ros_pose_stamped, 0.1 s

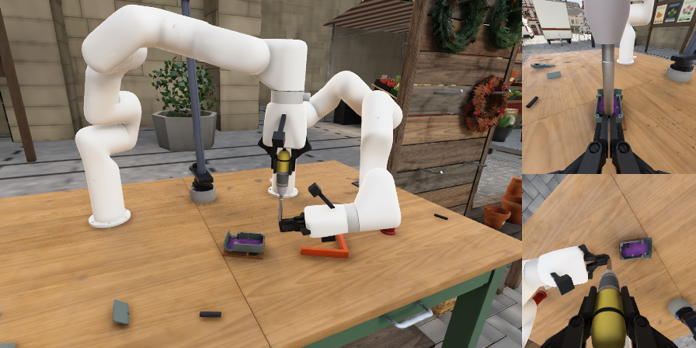R 449 108 266, -1 0 -100, -61 -80 0, 31. L 459 128 93, -48 -85 -21, -87 49 0, 2. Camera 1054 -230 480, -86 39 -33, 41 91 3
right_pose: {position: {x: 0.4488, y: 0.1077, z: 0.2664}, orientation: {x: -0.948, y: 0.319, z: 0.006, w: 0.001}}
right_gripper: {position: 0.0314}
left_pose: {position: {x: 0.4588, y: 0.1284, z: 0.0933}, orientation: {x: 0.391, y: -0.672, z: 0.316, w: 0.544}}
left_gripper: {position: 0.0018}

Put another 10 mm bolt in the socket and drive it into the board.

right_pose: {position: {x: 0.4457, y: 0.1077, z: 0.2674}, orientation: {x: -0.921, y: 0.389, z: 0.002, w: 0.002}}
right_gripper: {position: 0.0000}
left_pose: {position: {x: 0.4586, y: 0.1281, z: 0.0937}, orientation: {x: 0.390, y: -0.673, z: 0.315, w: 0.544}}
left_gripper: {position: 0.0000}
